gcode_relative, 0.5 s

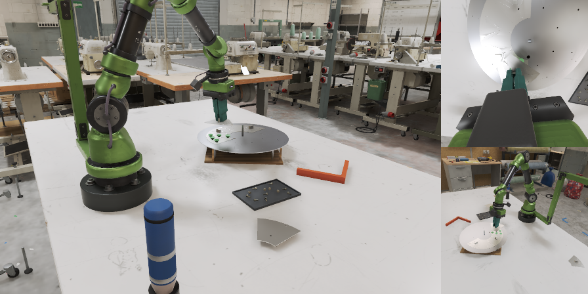R 380 113 124, 15 6 -99, 35 -93 0, 7. Camera -172 -743 401, 51 79 -35, 84 -54 1

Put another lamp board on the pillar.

G91 G1 X1.0 Y-64.0 Z-21.3 A0.7 B-2.5 C-9.3 S0.0
